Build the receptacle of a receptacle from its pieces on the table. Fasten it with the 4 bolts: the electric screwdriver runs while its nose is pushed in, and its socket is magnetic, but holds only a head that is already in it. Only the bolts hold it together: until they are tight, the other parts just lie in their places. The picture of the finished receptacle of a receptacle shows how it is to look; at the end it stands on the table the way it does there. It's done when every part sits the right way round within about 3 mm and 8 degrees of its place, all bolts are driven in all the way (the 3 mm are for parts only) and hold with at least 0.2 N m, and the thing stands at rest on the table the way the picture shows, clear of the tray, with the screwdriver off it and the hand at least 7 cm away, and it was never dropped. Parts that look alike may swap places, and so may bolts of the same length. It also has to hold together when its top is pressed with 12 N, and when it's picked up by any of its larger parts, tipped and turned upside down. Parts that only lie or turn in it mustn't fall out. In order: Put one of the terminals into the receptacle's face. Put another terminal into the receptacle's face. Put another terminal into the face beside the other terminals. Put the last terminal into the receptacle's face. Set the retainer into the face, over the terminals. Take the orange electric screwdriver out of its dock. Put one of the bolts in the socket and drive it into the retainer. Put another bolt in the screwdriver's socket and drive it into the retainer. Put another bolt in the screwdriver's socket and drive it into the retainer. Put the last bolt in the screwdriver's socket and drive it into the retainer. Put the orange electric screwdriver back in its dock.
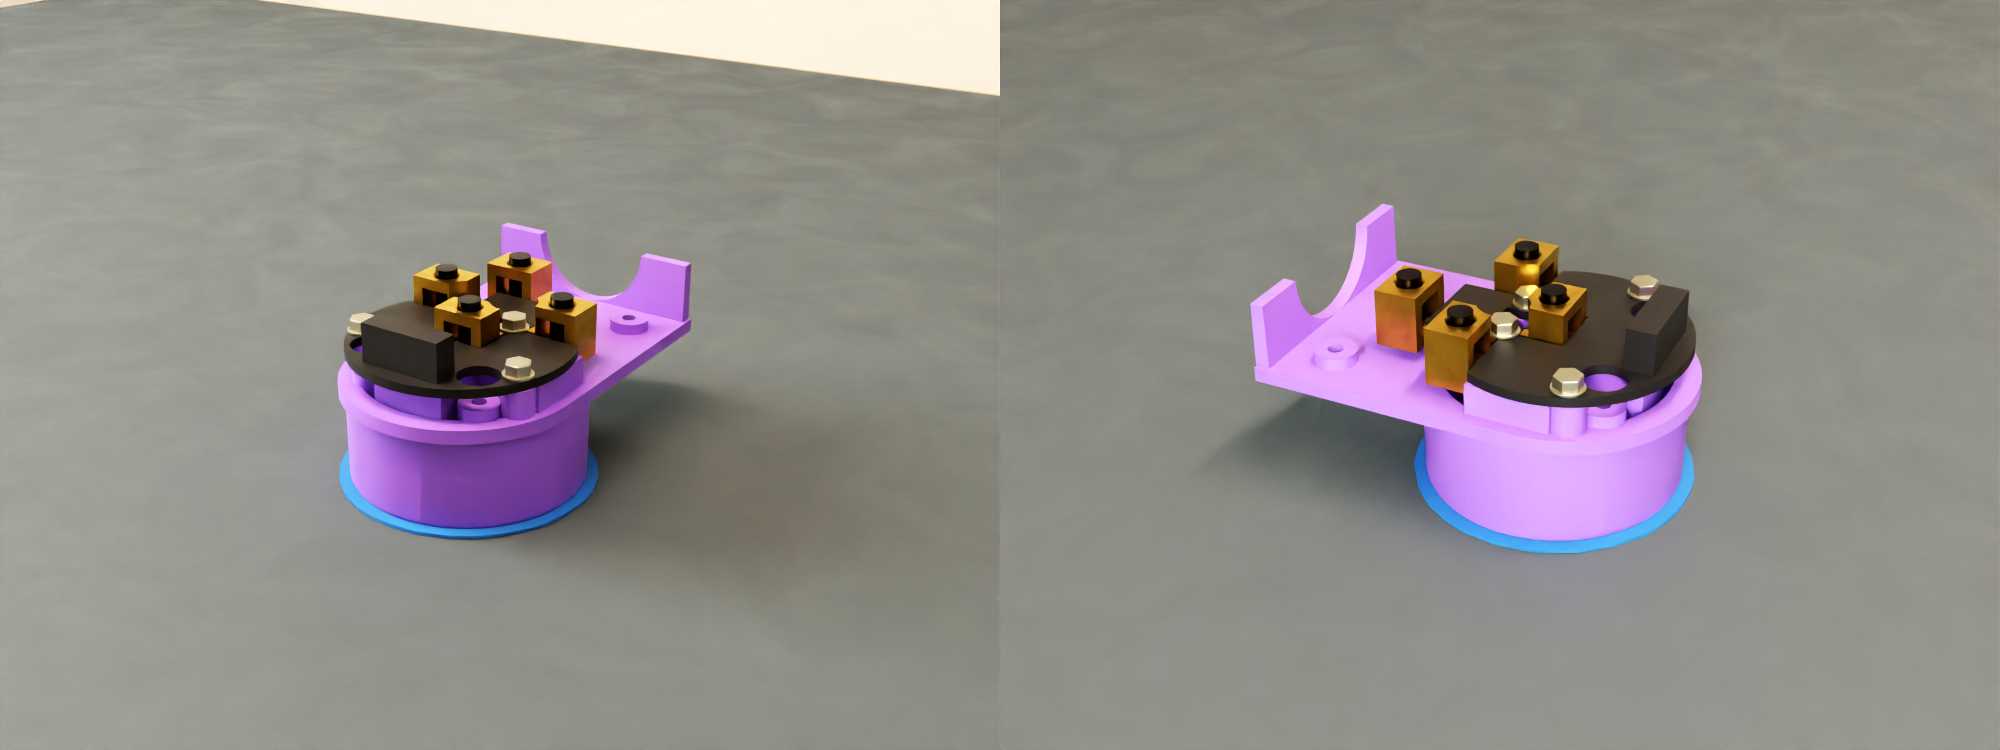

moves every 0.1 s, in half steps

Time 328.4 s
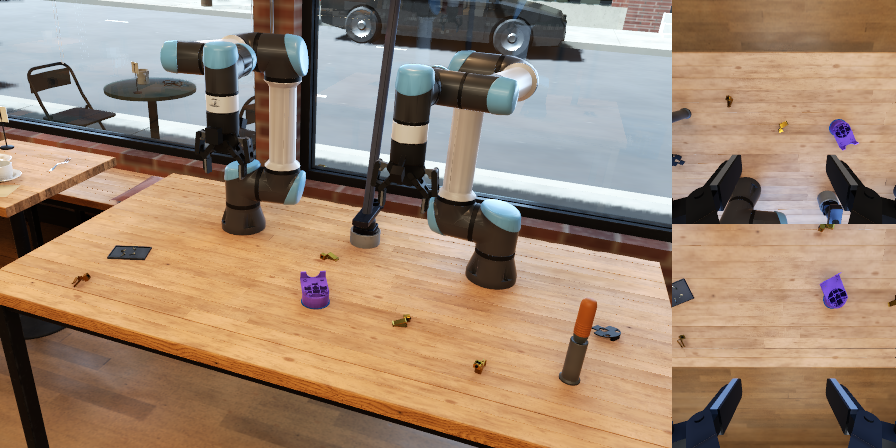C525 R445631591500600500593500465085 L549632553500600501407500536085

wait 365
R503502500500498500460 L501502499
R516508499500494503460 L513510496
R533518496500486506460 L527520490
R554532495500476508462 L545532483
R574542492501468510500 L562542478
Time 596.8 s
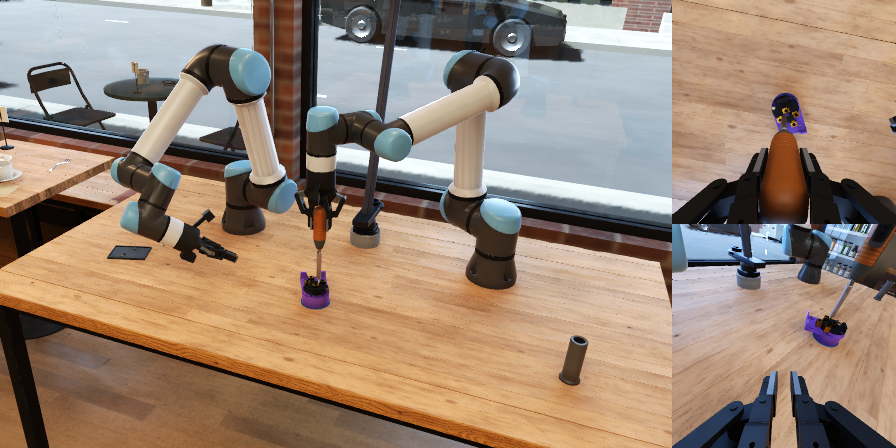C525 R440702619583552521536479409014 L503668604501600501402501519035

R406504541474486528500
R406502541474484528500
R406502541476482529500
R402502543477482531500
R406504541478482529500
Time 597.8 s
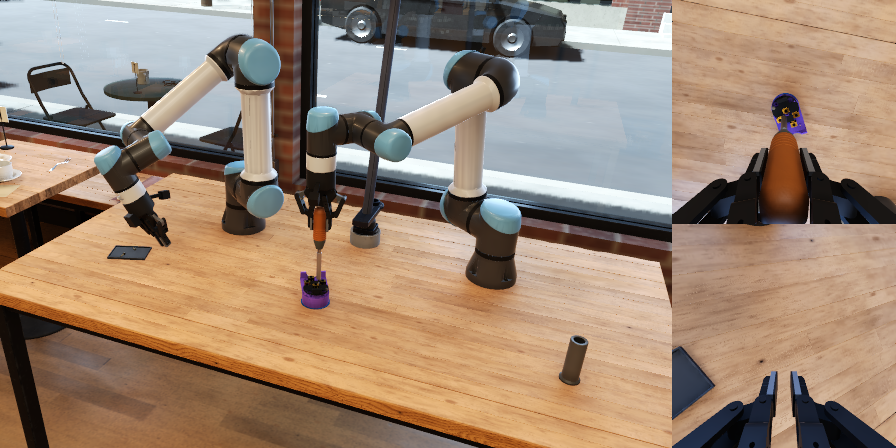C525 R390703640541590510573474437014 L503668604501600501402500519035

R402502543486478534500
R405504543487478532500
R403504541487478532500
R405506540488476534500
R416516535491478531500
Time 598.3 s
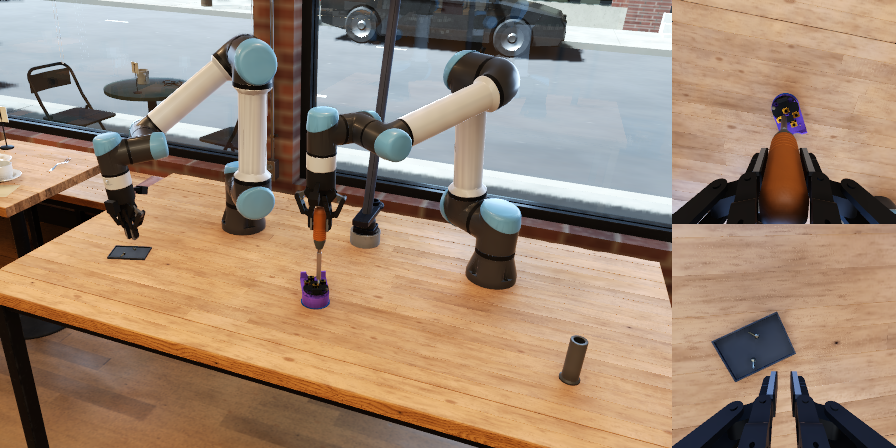C525 R361705653510599503591492459014 L503668604501600501402500519035

R433534523494484525500
R453542512497490517500
R477538503
R493528499499498504500
hold
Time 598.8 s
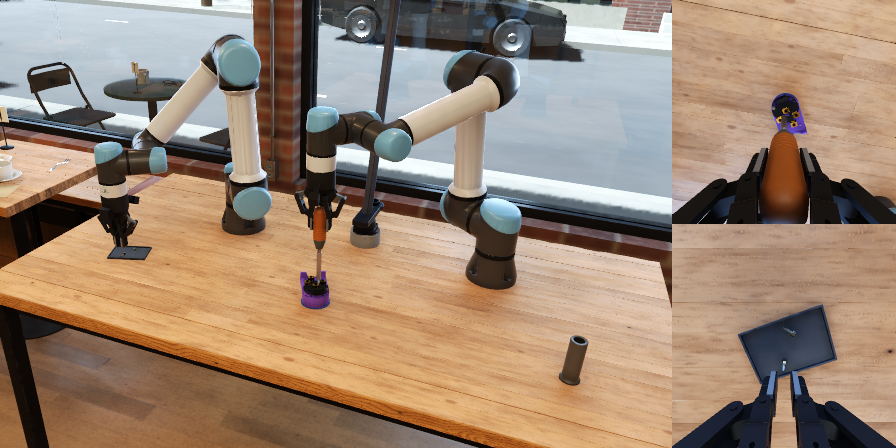C525 R353713655501600500594500465014 L503668604501600501402501519035

hold
hold
hold
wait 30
L500500500
L500502500
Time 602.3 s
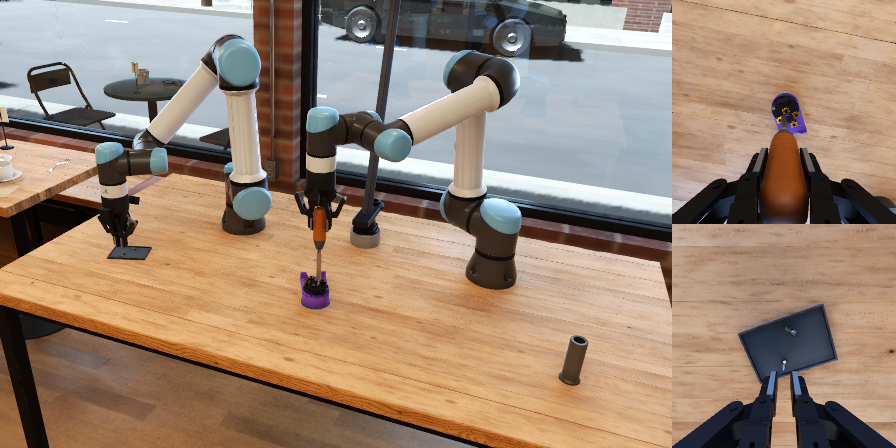C525 R353713655500600500594500465014 L503669604501600501402501519035

L500504500
L500504500
L500502500
L500502500
L500504500
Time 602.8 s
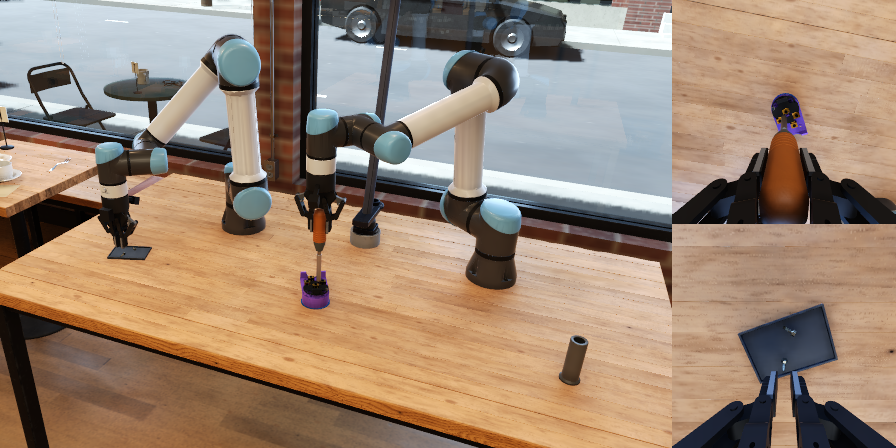C525 R353713655500600500594500465014 L503670604501600501402501519035

L500506500
L500506500
L500508500
L500506500
hold
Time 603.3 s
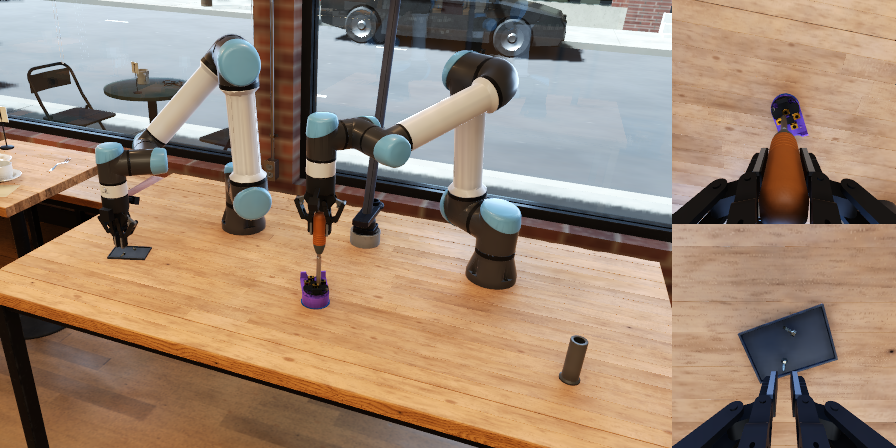C525 R353713655500600500594500465014 L503672604501600501402501519035

L500498500
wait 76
R501508501500504500500 L500502500
R503520506500510500500 L501506501
R504526507500512500500 L501510501
R503524506500510500500 L500512500
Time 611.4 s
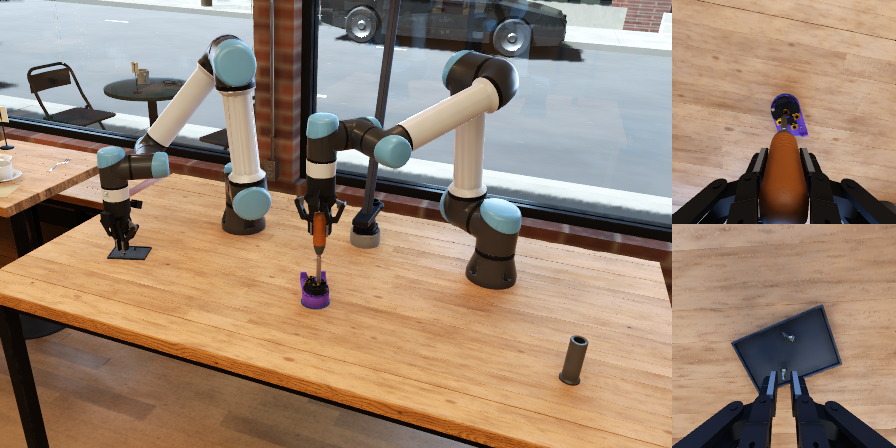C525 R353717656500600500591500459014 L503672604501600501402500519035

R501520501 L500512500
R501516501
R501510501
R500508500
R500506500 L500510500
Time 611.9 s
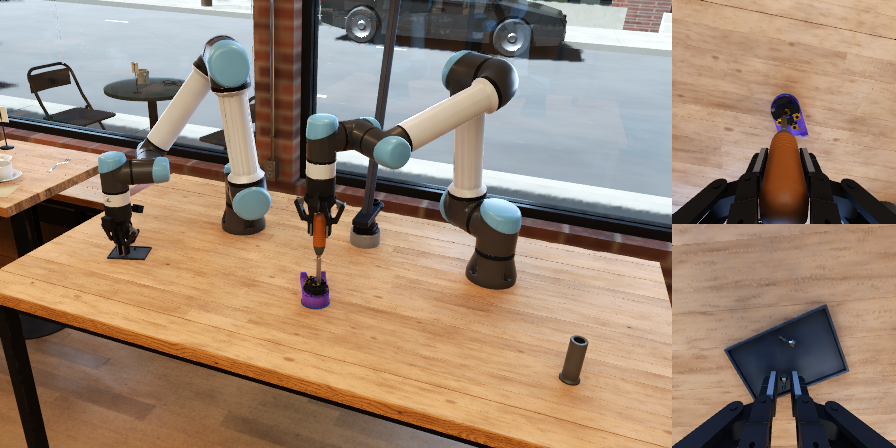C525 R353721656500600500591500457014 L503673604501600501402501519035

R500506500
hold
hold
R501500499500500500486
hold
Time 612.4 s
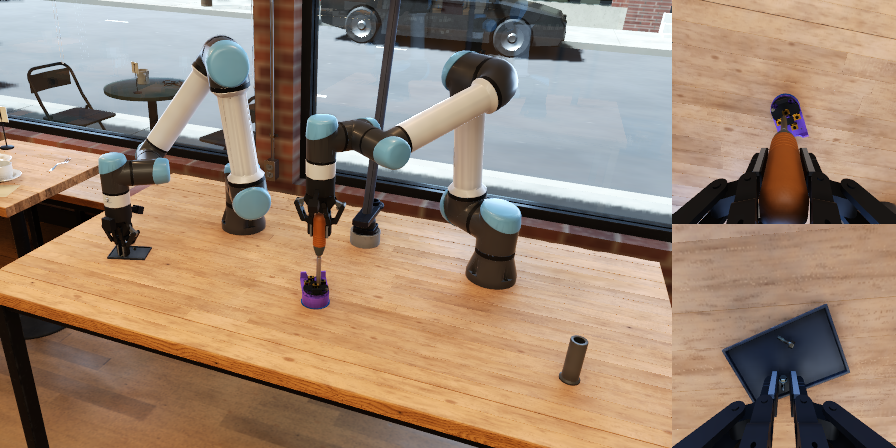C525 R354721656500600500591500458008 L503673604501600501402501519035

L501510501
hold
hold
R499492501
R499480501
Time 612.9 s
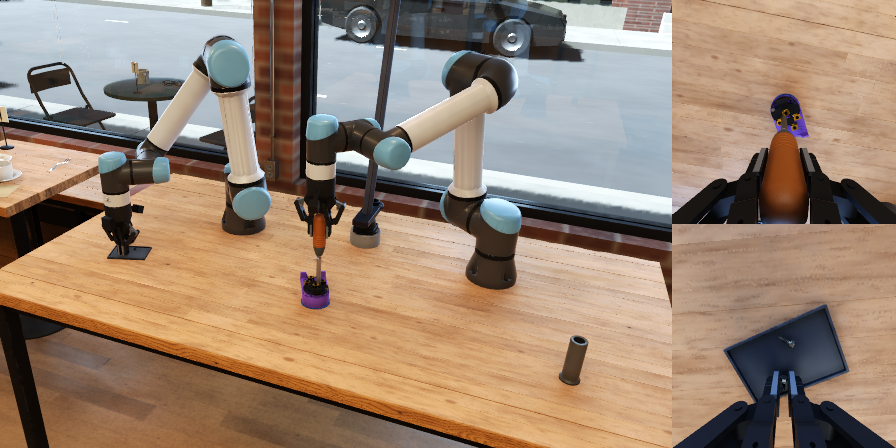C525 R353720656500600500591500457008 L503673604501600501402501519035

R500480500 L500510500
hold
hold
hold
hold
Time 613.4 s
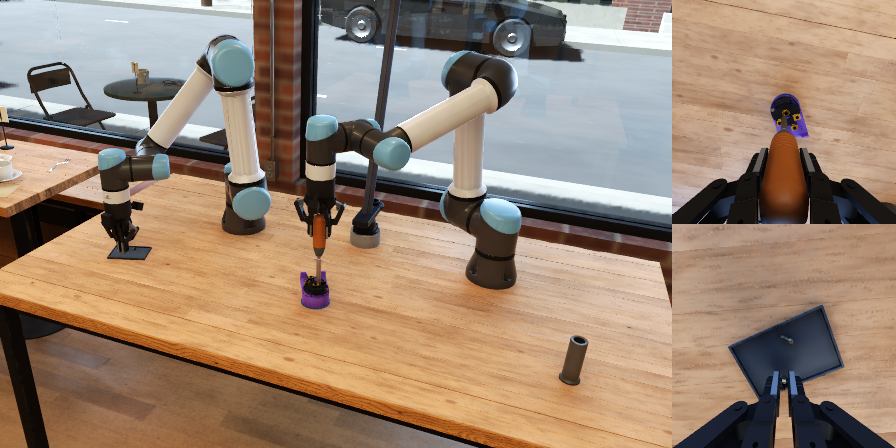C525 R353718656500600500591500457008 L503674604501600501402501519035

L501510501
hold
L500510500
hold
hold
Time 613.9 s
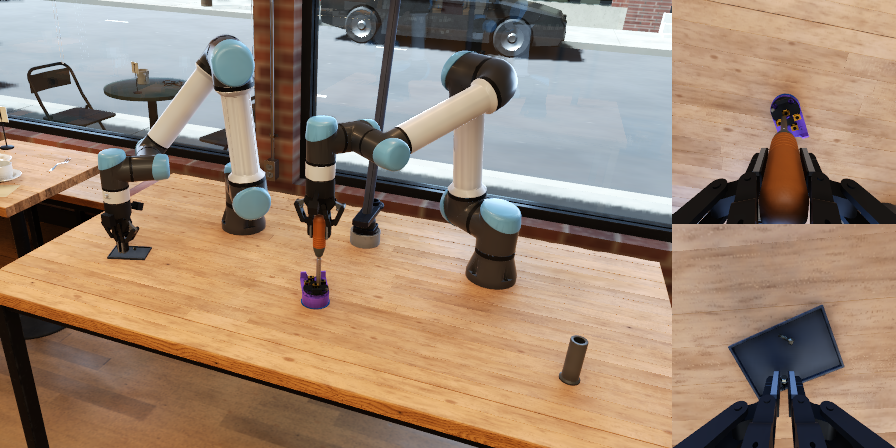C525 R353718656500600500591500457008 L503674604501600501402501519035

L501510501
hold
L500510500
hold
hold
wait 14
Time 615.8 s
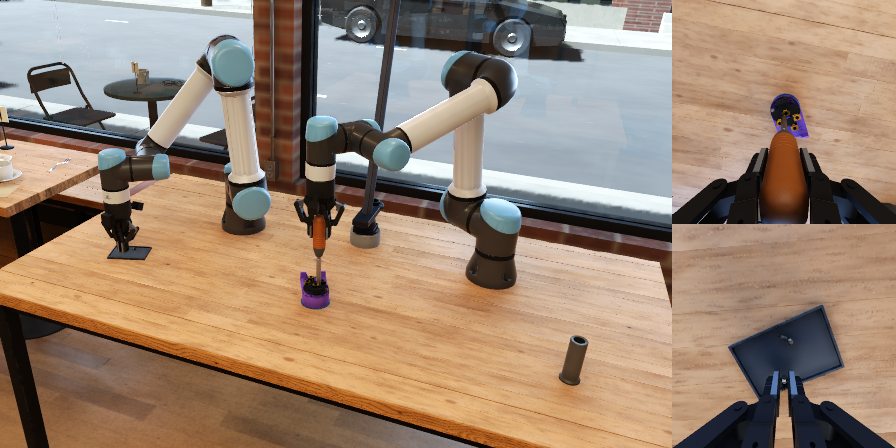C525 R353718656500600500591500457008 L503674604501600501402501519035

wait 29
R500500503 L501508501
R498500510500502500500 L503494500
R498502518500504500500 L501476501
R500506517 L496460501
R500510511 L487440501
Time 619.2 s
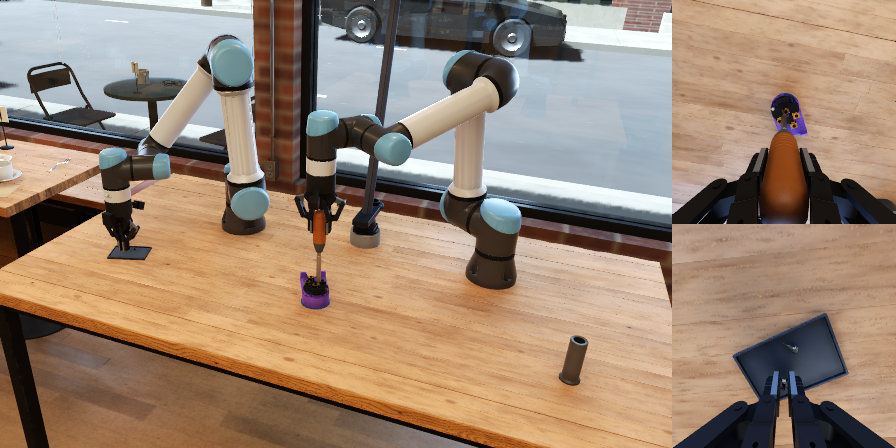C525 R353719659500600500590500456008 L503669604500600501402500519035

R499510504 L467430504
R499508501 L443426508
R500508500 L426442511
R500506500500500500514 L421464511
R500504500500500500505 L433486509
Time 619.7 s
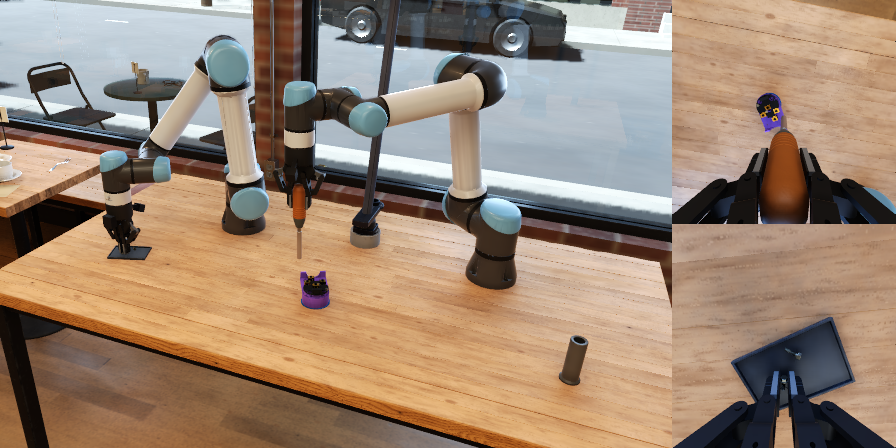C525 R353721660500600500590500456008 L487653606501600501402501519035

R500498500 L455496505
R500482497 L477500503
R496468493
R493464487 L500498500
R493470484
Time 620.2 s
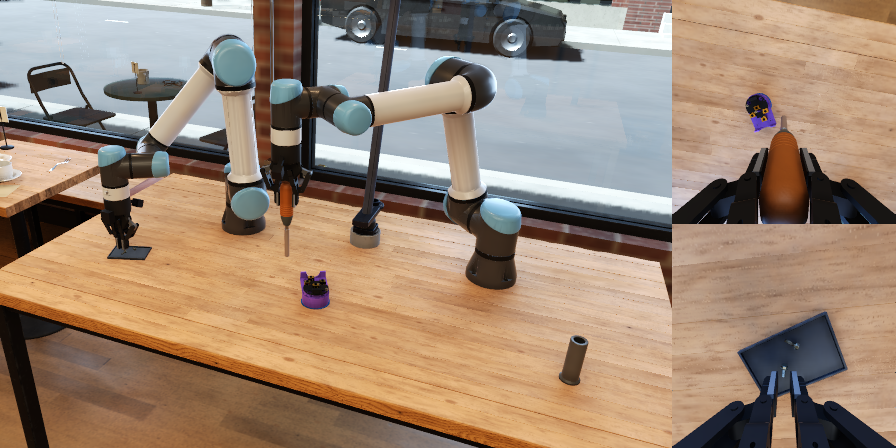C525 R352716658500600500590500456013 L481653607501600501402501519035

R494482489
L500498500
hold
hold
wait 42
R500510500500504500500
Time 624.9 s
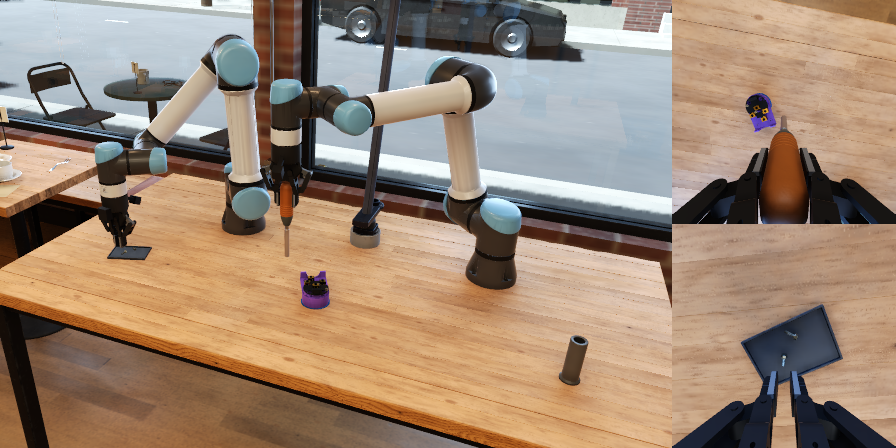C525 R352714657500600500590500456013 L481653607501600501402501519035

R500522500500510500500
R500526500500510500500
R500522500500506500500
R500518500
R500514500
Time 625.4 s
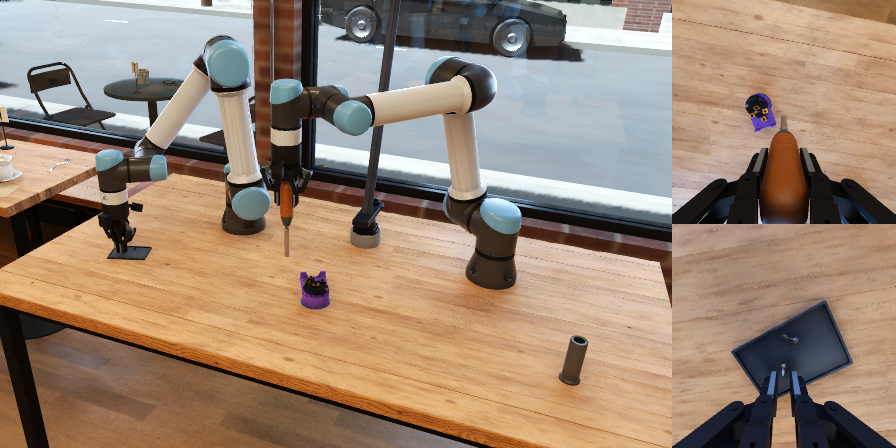C525 R352720657500600500587500450013 L481653607501600501402501519035

R500510500
R500508500
R500506500
R500504500
R500504500
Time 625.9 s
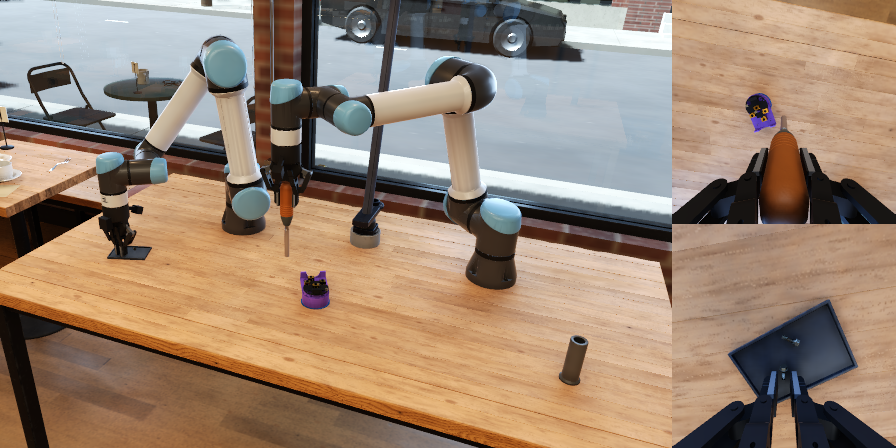C525 R352721657500600500587500450013 L481653607501600501402501519035

hold
R500502500500502500493
R500502500500502500493
R500502500500500500493
hold
hold
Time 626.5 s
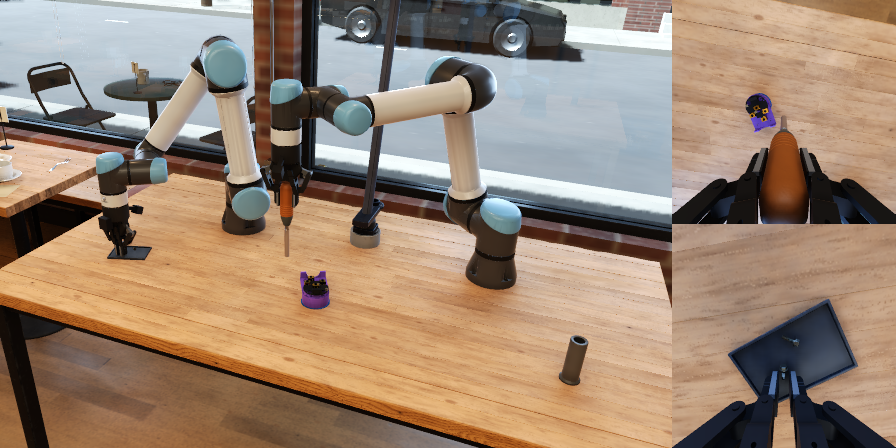C525 R352721657500600500587500450011 L481653607501600501402501519035

R500502500500500500489
hold
hold
R500496500
R501482501
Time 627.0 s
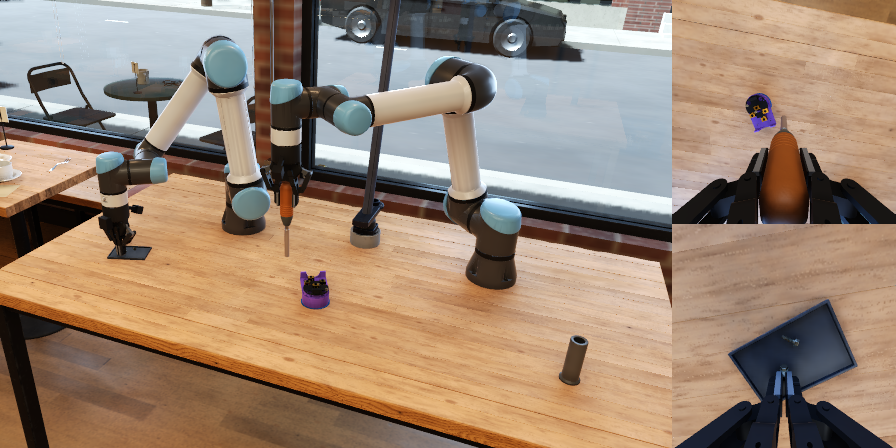C525 R352721657500600500587500450002 L481653607501600501402501519035

R501464501
R500454500
R499456499
R499474499
R500492500
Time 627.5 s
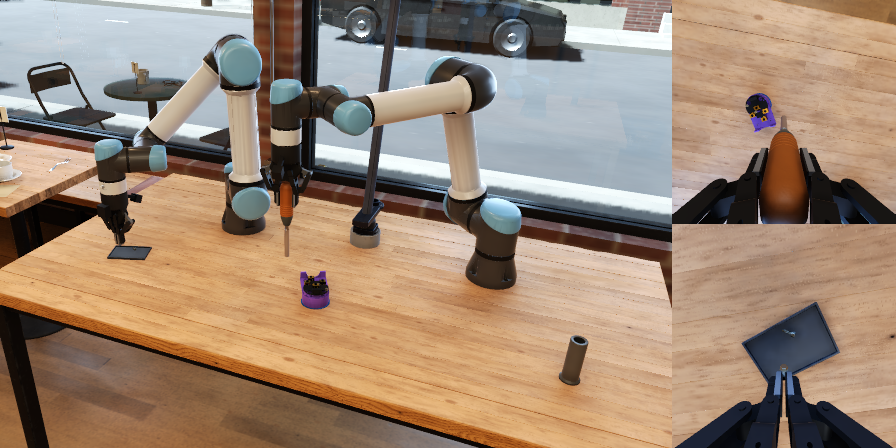C525 R352712657500600500587500450002 L481653607501600501402501519035

hold
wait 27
R500496500
R504484499
R514470494501502496500
R540464483503508486500
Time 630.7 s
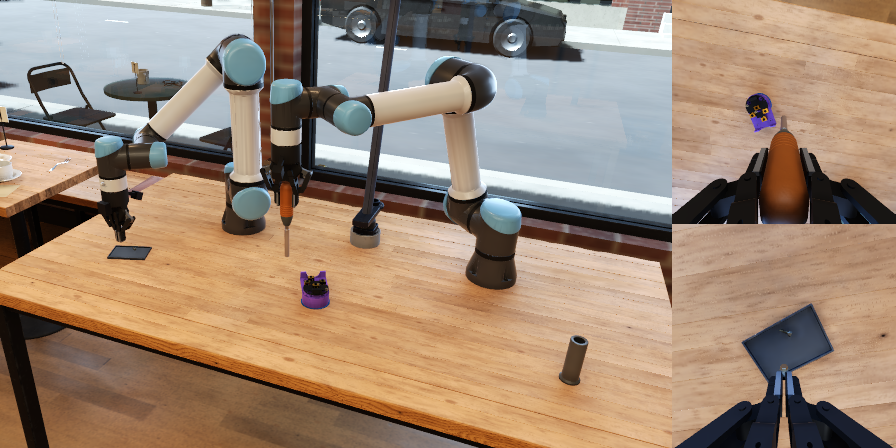C525 R352709657500600500586500450002 L481653607501600501402501519035

R565468472506514477500
R584480463509518472500
R592494460509520469500
R597498459509520466500
R594498459509518466500
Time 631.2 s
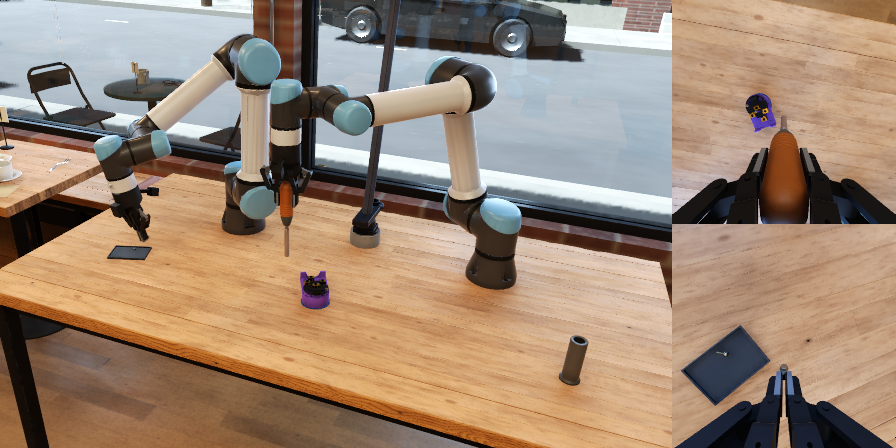C525 R375704647525597506575484436002 L481653607501600501402501519035

R597498456512520466500
R597500459513520468500
R599498459514518466500
R597496459516518468500
R597496459516518468500
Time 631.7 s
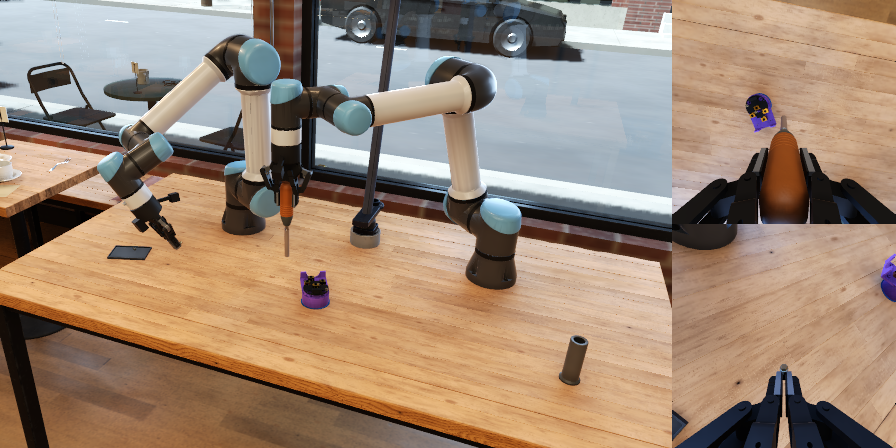C525 R399703637550586511558475423002 L481653607501600501402501519035

R595498460516516468500
R597498459519516468500
R595496457519516468500
R595496457520516469500
R597498459522516468500
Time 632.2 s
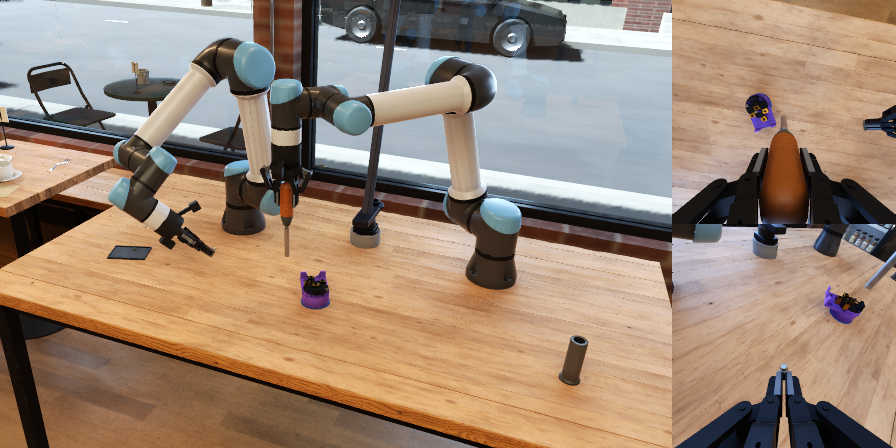C525 R425702625573566515539477411002 L481653607501600501402501519035

R594496459520514469500
R595496457520512469500
R592496457523510469500
R595498457526510469500
R595498460524510471500
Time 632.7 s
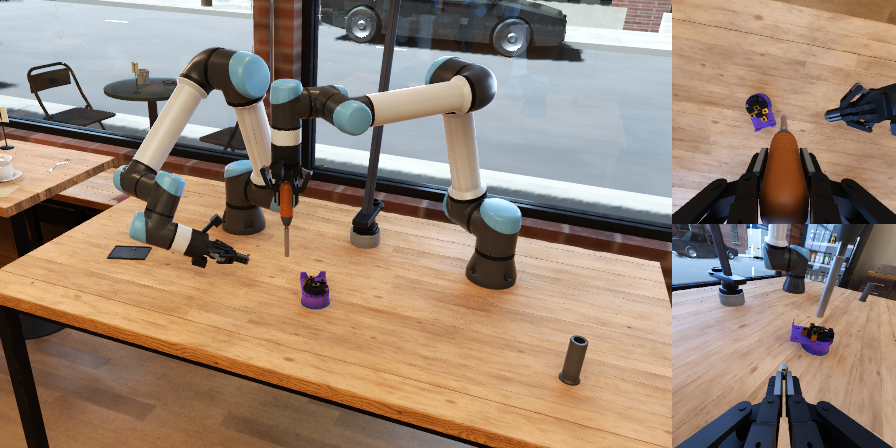C525 R454701612591538519524490403002 L481653607501600501402501519035

R595498466521508473500
R592504477516506479500
R579508489510506485500
R559508498506504492500
R538506502
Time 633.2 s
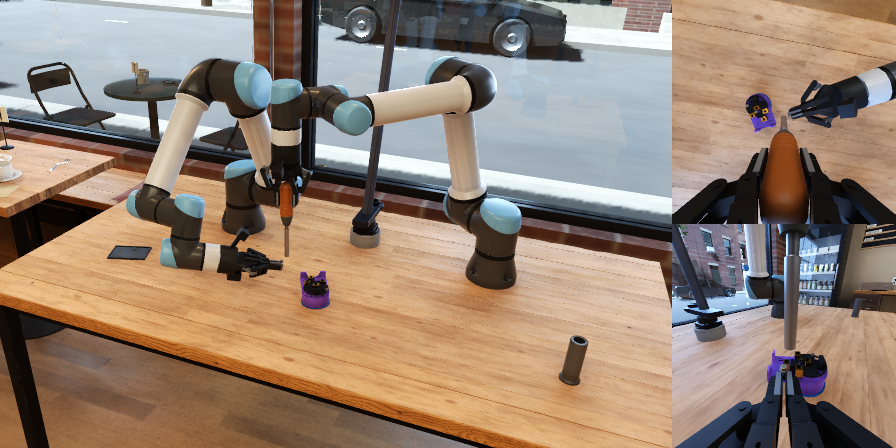C525 R476702607596520519520500402002 L481653607501600501402501519035

R520504503
hold
hold
hold
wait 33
L500500500
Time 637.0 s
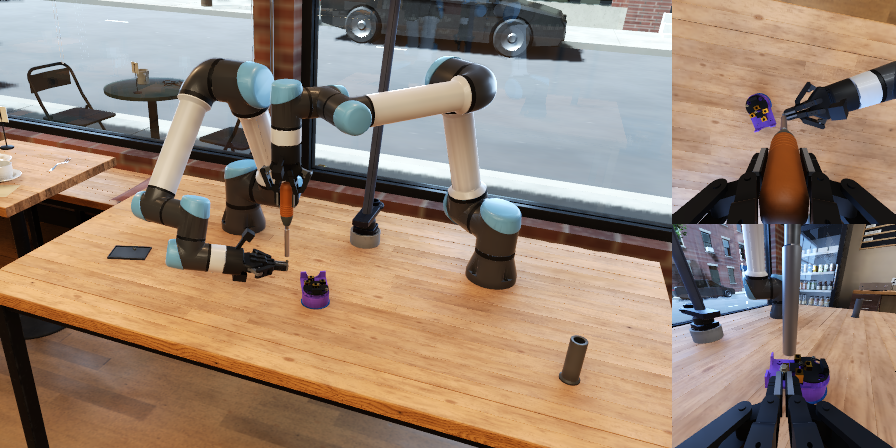C525 R479702608596520519519500402002 L481653607501600501402501519035

L501508504
L501514507
L501512507
L501508504
L500506503
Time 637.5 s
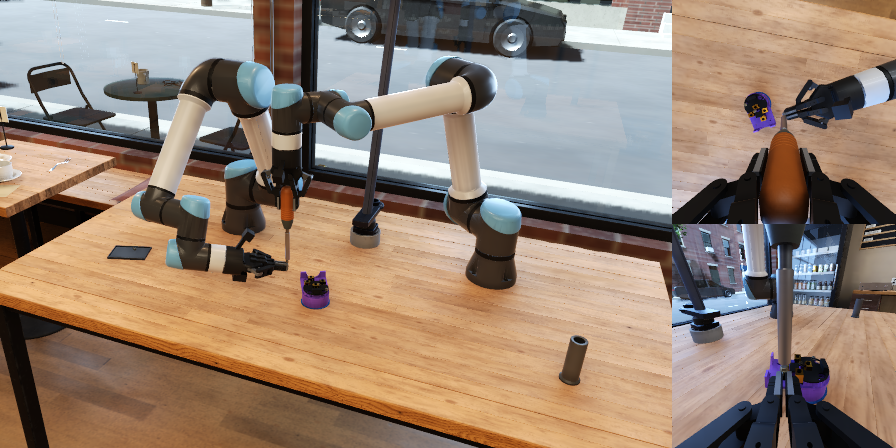C525 R479702608596520519519500402002 L481656608501600501402501519035

L500506503
L500506500
L500504500
R500498500 L500506500
L500510500
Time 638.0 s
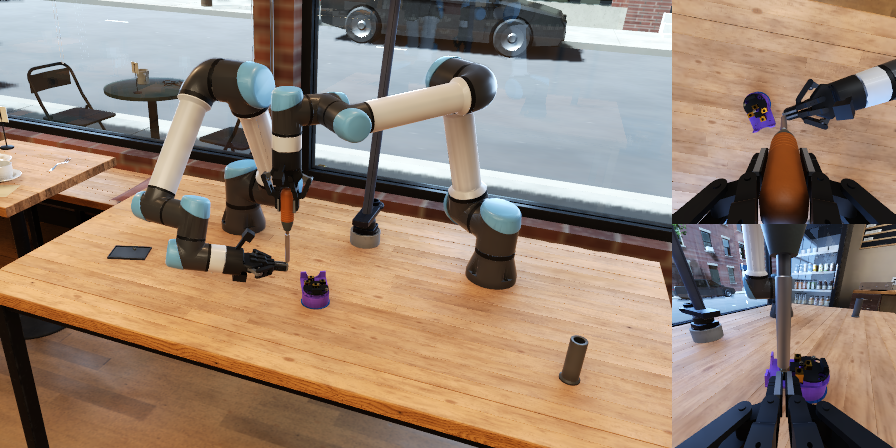C525 R479702608596520519519500402002 L481658608501600501402501519035

L500512500
L500512500
hold
hold
L503500500
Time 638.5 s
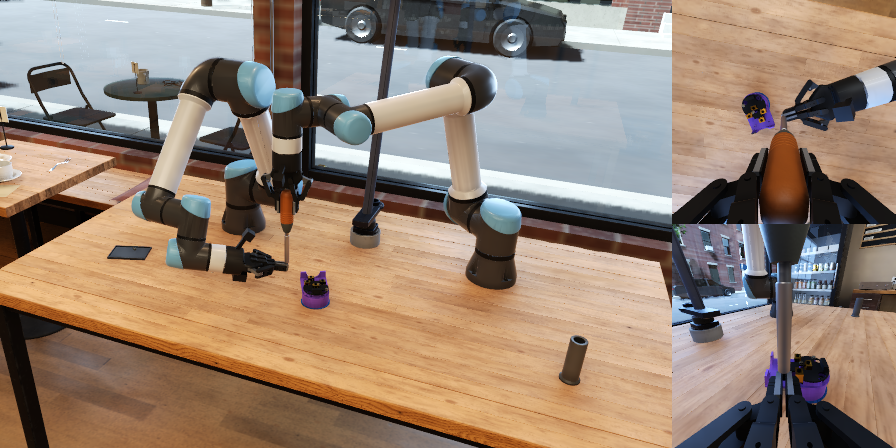C525 R479702608596520519519500402003 L481659608500600501402500519035

L503496500
hold
hold
hold
hold
hold
hold
hold
hold
hold
hold
hold
hold
hold
hold
hold
L500500500
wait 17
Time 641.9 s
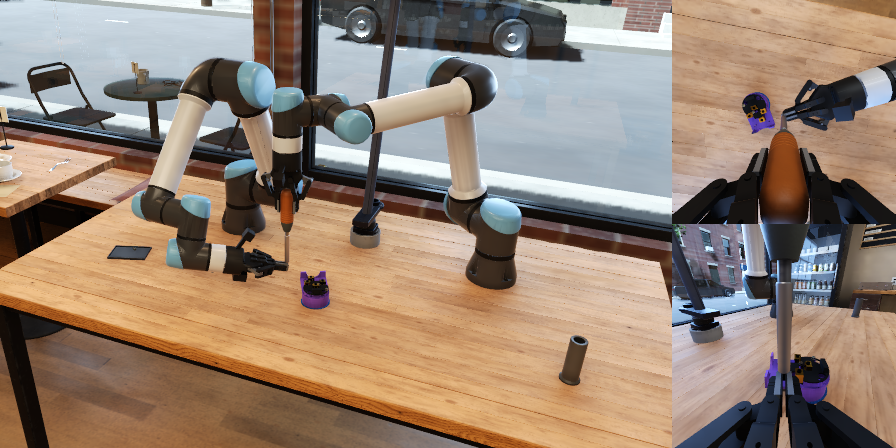C525 R479702608596520519519500402002 L481658608500600501402500519035

R497500500500500500514
R497500500500500500507
R500500500
hold
L500490500
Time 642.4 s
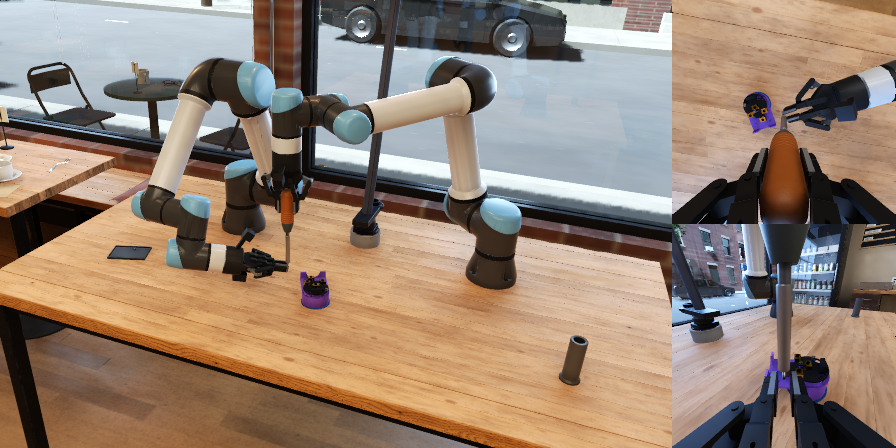C525 R479702608596520519519500402013 L482659608501600501402501519035

L500476500
L504466496
L514468489
R492498500 L527478476
R475494497 L543494458
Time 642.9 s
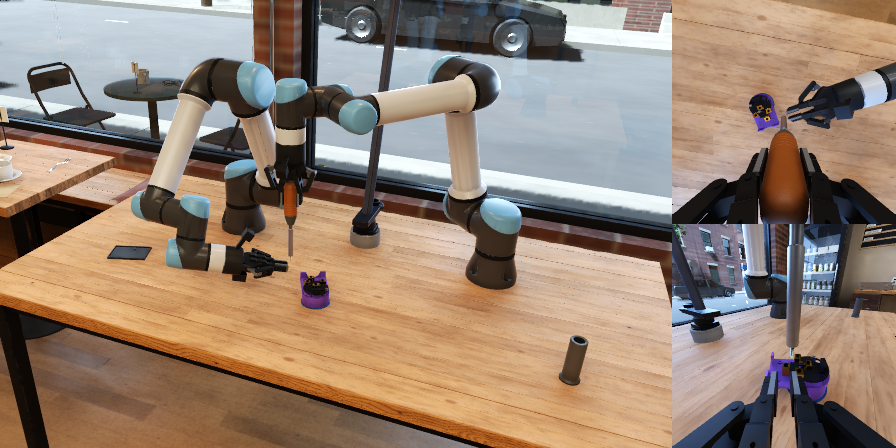C525 R478702608596520519519500402013 L485652605501600501402500519035

R452494500503500506500 L551510452
R426494511508502514500 L547524457
R411496526511504523504 L534538469
R405500540515506533500 L519556485
R405504549518508538496 L506556494
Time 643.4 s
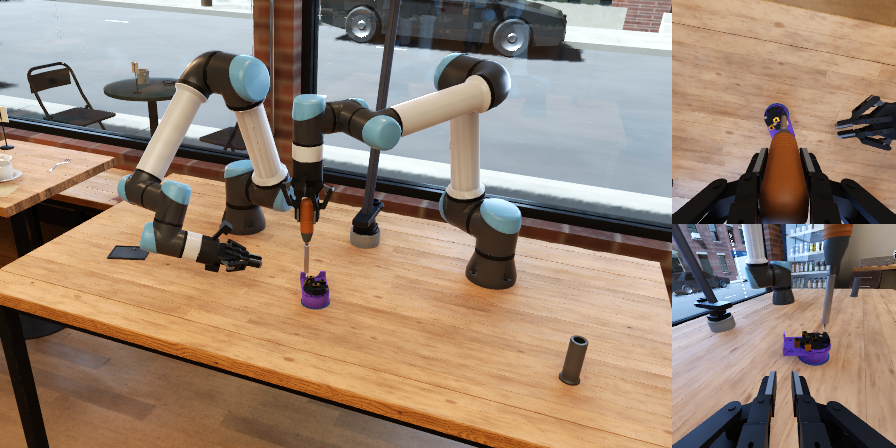C525 R458701613592534517514511402017 L495661596501600501402500519035

R405504551518510541500 L500544500
R402504554518512541500 L499526501
R403504553517512540500
R405504551515514541500 L500500500
R402504551514516543500
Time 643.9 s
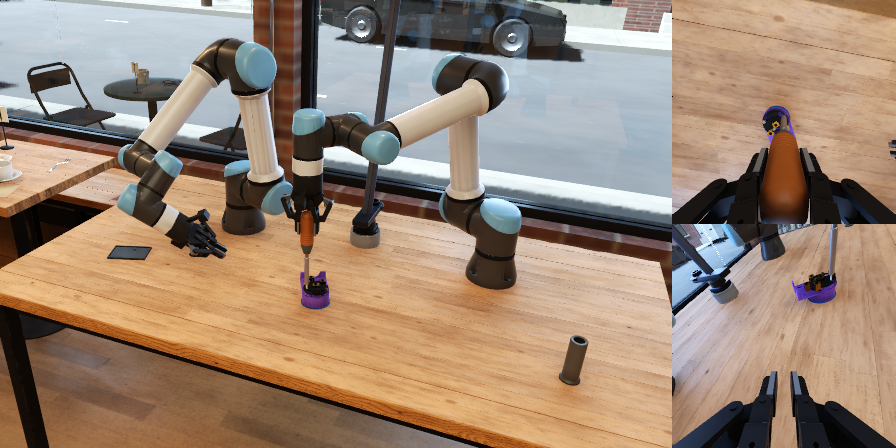C525 R431702627577563514494528404014 L495668596501600501402500519035

R400504553512516541500
R403504553514518540500
R405504551512520538500
R403502553509520541500
R405502551508520540500
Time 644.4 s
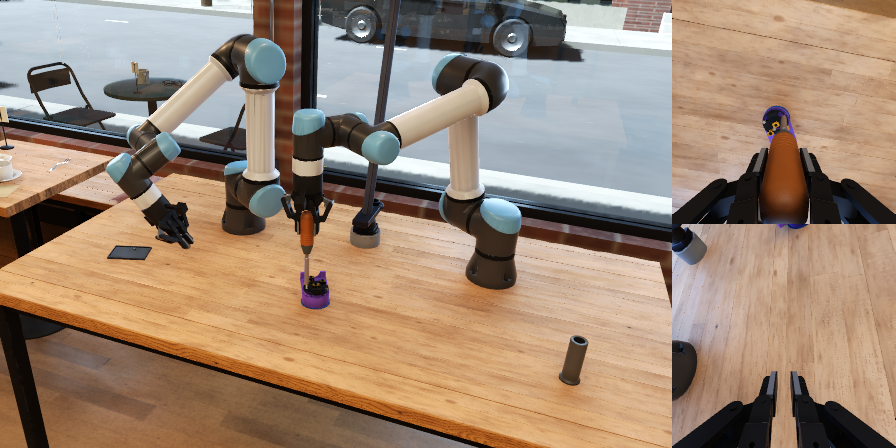C525 R404703641552585509466530411014 L495668596501600501402500519035

R402502551508522540500
R400504553505524540500
R400502553502524540500
R405502551502524537500
R400504553501526538500
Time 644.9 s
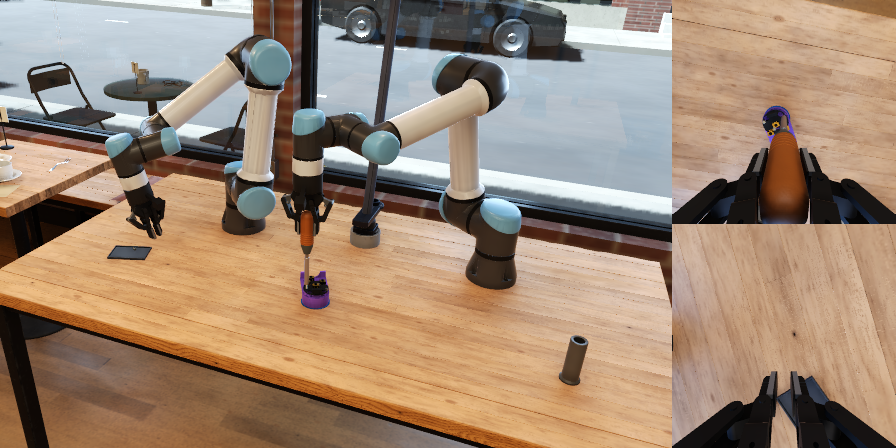C525 R377704655522597503438517423014 L495668596501600501402500519035

R408514549500524537500
R422530543498520530500
R442542532498514521500
R467542521
R487530510501502507500
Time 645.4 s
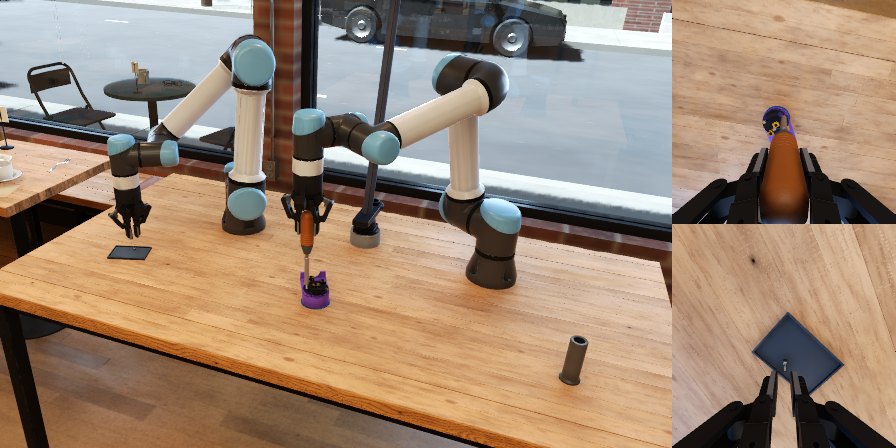C525 R359711665502600500425501434014 L495668596501600501402500519035

R496514504
R500504500
hold
hold
hold
hold
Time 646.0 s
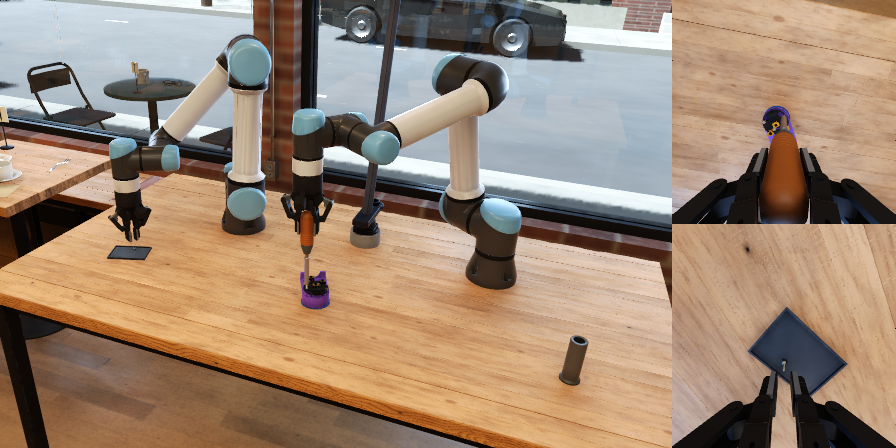C525 R358713666499600501424500435014 L495668596501600501402501519035

hold
hold
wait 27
L499502501
L499506501
L499508501
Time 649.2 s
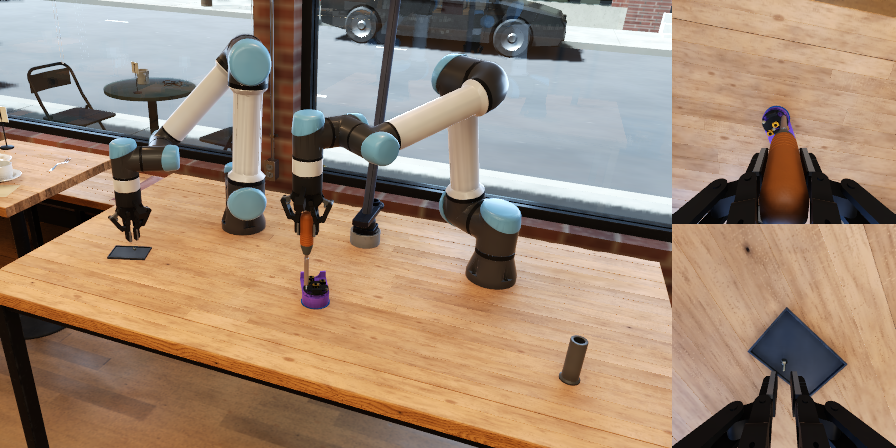C525 R358713666499600500424500435014 L495669596501600501402501519035

L500504500
L500502500
L500502500
L500504500
L500506500
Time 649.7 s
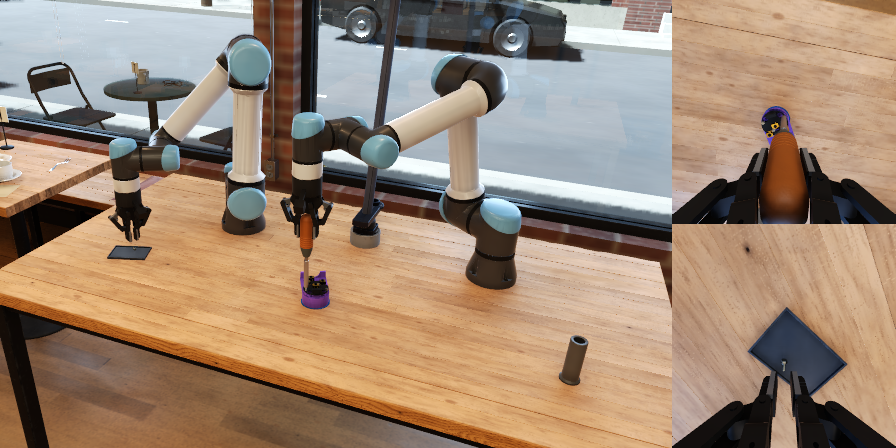C525 R358713666499600500424500435014 L495671596501600501402501519035

L500506500
L500508500
hold
L500498500
hold
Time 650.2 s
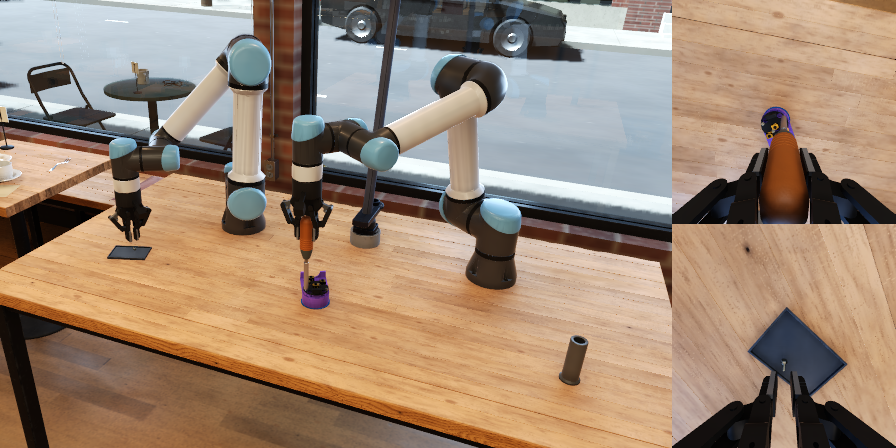C525 R358713666499600500424500435014 L495672596501600501402501519035

hold
hold
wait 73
R503510497500504500500 L500502500
R504522493500508500500 L501506501
R507526493500508500500 L501510501
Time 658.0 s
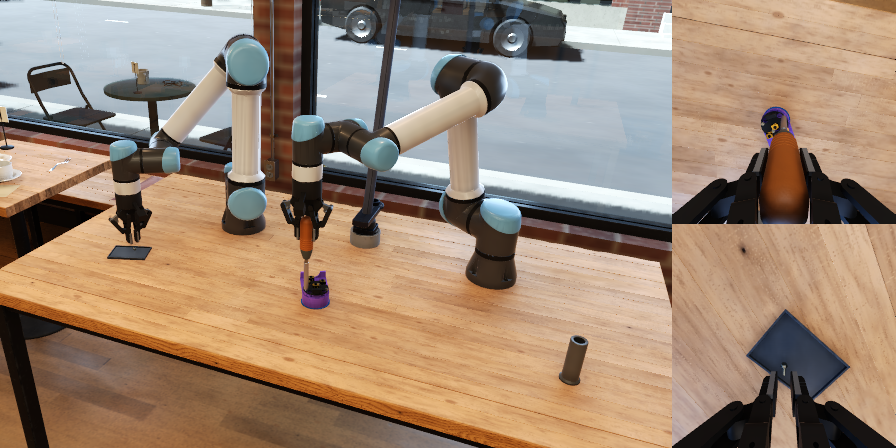C525 R359716665500600501422500437014 L495672596501600501402500519035

R504522496500506500500 L500512500
R503518497 L500512500
R501516499
R501510499
R500508500 L501510501
